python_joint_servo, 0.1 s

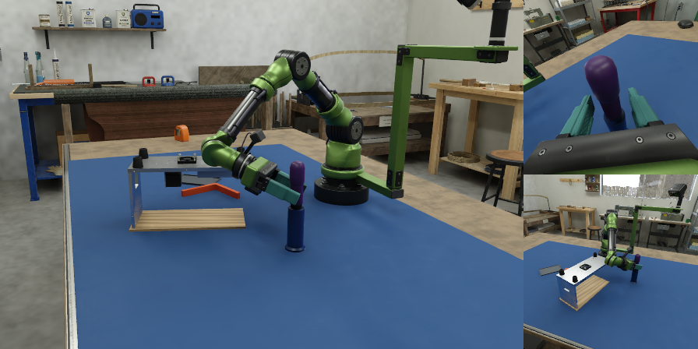R joints -23 46 -4 87 15 119 -2, 303 294 138, -71 60 -37, 64 77 0, 58. Camera 768 1223 473, -36 -89 -27, -93 38 1
arm.servo_j([-0.393, 0.803, -0.069, 1.524, 0.264, 2.074, -0.036])
arm.gripper.move(0.058)

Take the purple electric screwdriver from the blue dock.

arm.servo_j([-0.394, 0.803, -0.069, 1.525, 0.266, 2.071, -0.035])
arm.gripper.move(0.018)
